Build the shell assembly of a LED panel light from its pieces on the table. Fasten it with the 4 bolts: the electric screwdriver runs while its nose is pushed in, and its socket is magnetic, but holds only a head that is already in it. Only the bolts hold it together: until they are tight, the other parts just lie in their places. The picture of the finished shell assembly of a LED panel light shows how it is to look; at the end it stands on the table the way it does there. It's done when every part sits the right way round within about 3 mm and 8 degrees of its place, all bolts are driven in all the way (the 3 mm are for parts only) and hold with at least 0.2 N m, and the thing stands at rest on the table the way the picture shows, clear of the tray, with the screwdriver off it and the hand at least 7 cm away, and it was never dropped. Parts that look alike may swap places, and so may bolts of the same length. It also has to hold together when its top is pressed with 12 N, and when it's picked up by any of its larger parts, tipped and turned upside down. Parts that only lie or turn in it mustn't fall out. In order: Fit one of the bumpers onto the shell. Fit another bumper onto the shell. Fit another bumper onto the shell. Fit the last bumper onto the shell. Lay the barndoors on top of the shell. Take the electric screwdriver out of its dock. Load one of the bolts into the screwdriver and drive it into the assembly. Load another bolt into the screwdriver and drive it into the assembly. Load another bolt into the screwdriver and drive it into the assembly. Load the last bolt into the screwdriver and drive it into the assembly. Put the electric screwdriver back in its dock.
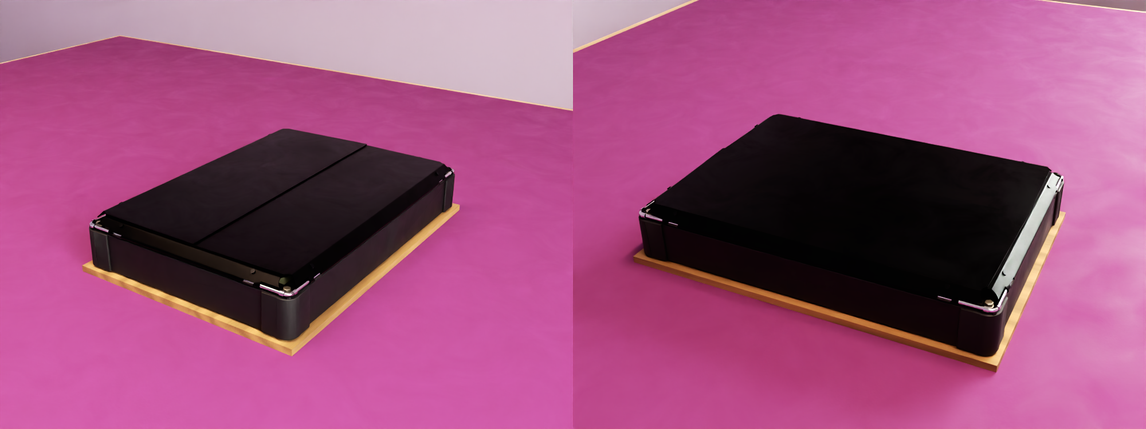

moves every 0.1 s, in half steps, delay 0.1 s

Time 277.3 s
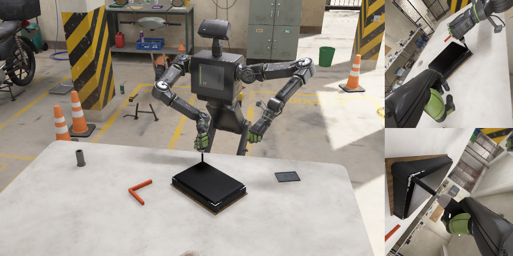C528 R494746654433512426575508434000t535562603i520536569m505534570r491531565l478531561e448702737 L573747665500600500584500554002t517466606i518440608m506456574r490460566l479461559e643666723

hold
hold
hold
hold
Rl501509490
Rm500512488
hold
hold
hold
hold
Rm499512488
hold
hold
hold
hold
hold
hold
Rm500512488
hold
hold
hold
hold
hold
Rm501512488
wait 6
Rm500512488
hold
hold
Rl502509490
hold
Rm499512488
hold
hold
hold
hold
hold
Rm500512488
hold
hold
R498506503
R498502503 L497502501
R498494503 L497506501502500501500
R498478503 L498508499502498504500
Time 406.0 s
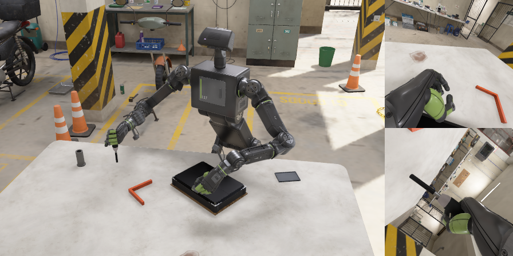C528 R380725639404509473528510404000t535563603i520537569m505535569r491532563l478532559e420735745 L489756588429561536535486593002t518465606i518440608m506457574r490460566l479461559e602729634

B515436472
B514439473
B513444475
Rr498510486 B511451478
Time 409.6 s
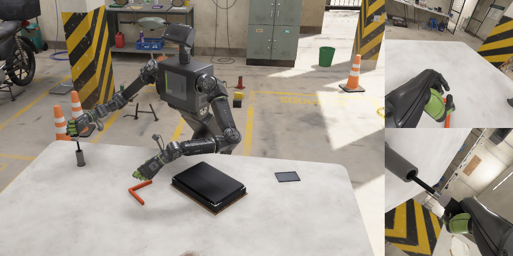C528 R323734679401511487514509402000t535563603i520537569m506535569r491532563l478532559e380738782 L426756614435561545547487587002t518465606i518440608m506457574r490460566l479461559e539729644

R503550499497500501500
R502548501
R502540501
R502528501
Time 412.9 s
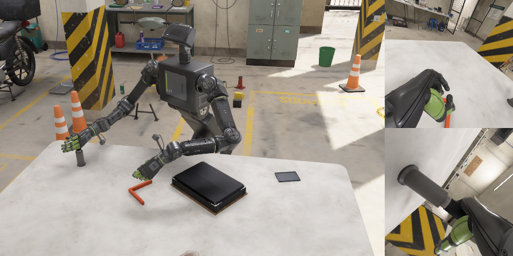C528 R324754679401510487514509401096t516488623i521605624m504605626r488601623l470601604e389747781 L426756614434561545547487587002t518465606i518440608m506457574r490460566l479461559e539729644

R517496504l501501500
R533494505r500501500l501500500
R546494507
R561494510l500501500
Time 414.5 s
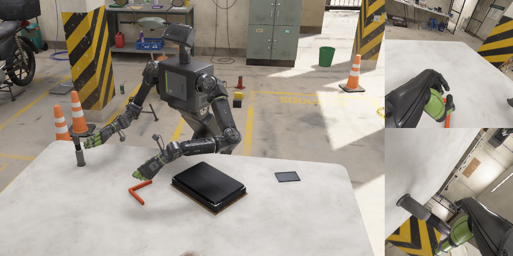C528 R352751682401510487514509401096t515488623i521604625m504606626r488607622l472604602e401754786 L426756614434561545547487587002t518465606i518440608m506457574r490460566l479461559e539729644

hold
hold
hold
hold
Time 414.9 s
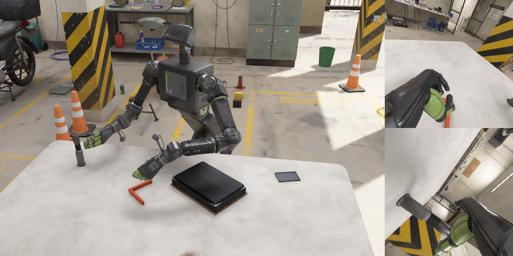C528 R352751682401510487514509401096t515488623i521604625m504606626r488607622l472604602e401754786 L426756614434561545547487587002t518465606i518440608m506457574r490460566l479461559e539729644

done
